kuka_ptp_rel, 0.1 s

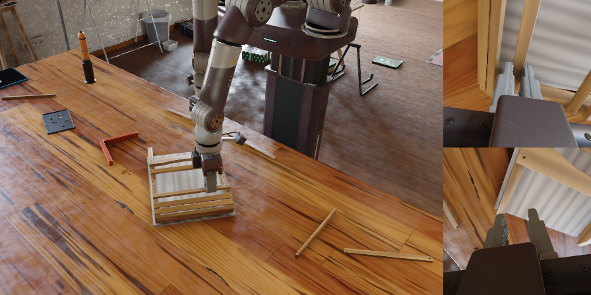R joints -33 48 34 95 2 3 -56, 341 -8 123, 0 1 -100, 100 -6 0, 30. L joints -7 67 26 66 -2 21 -28, 487 142 75, -1 1 -100, -60 -80 0, 13. Torso joints 857. Base. Camera 1120 745 825, -61 -54 -58, -67 75 0

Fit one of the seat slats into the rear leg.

R: PTP_REL {A1 -0.01, A2 -0.01, A3 -0.01, A4 0.02, A5 -0.04, A6 -0.01, A7 0.05}
L: PTP_REL {A1 0.00, A2 0.03, A3 0.01, A4 -0.02, A5 -0.14, A6 0.01, A7 0.18}
L: GRIP(26.8)
